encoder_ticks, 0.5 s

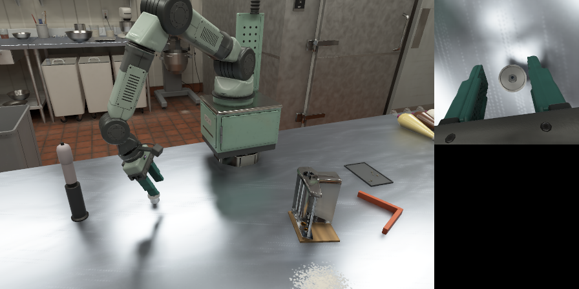R joints 55 56 -11 101 26 50 34, 213 -372 72, -1 42 -91, 87 -44 -21, 48. Camera 975 -466 579, -84 32 -44, 35 94 1
2679,2687,1920,3195,2342,2612,2436,48

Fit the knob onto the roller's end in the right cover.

2639,2693,1903,3191,2305,2600,2439,48
